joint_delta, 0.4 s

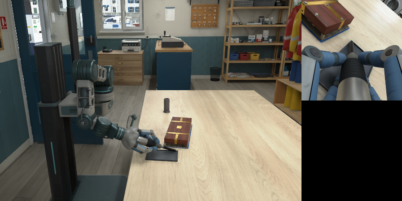R joints 53 42 66 114 -63 12 6, 434 -392 807, 89 13 -43, 5 -98 -19, 23, tips 0 -26 155, 28 0 156, 0 16 156, -15 0 156. Torso joints 578. Base. Camera 430 -1495 1374, -1 95 -30, 100 1 -1

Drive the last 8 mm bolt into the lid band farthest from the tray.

R495503503493496500391485t499526486i458493472m497468477r535490474 B500500500
